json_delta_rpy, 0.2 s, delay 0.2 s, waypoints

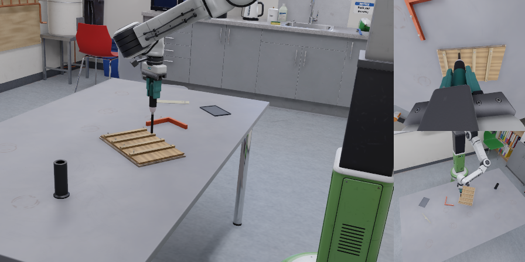R 717 -276 192, 0 0 -100, -89 45 0, 31. Base. Camera -12 1332 682, 30 -89 -34, -94 -34 7

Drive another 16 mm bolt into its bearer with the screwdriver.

{"arm": {"position": {"x": -0.2, "y": 0.2, "z": -3.6}, "rotation": {"roll": 0.2, "pitch": 0.4, "yaw": -0.1}, "grip": 0.00}, "base": {"forward": 0.0, "left": 0.4, "turn_left": 0.0}}
